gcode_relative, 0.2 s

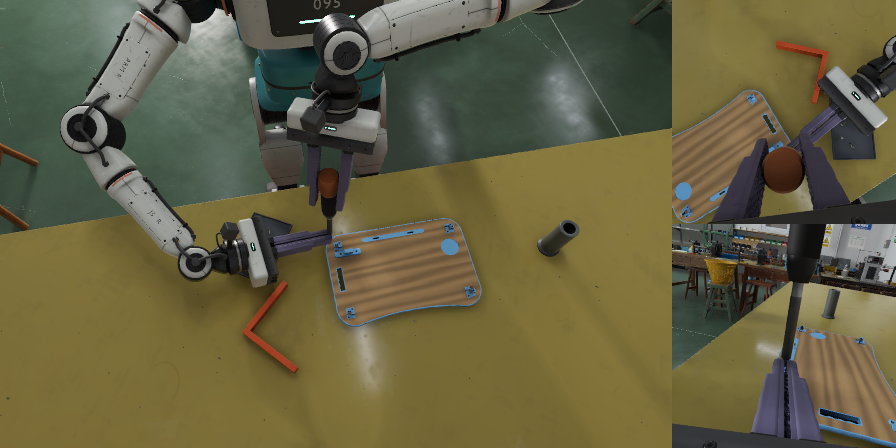R 448 -56 69, -17 96 -23, 99 17 0, 2. L 457 -49 245, 32 -13 -94, -38 -93 0, 35. Base. Camera 806 -93 871, -43 7 -90, 16 99 0

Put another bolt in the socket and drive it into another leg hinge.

T1 G91 G1 X0.0 Y0.0 Z0.0 A0.0 B0.0 C0.0 S0.3
T2 G91 G1 X0.2 Y2.1 Z0.0 A0.1 B0.1 C8.2 S24.7
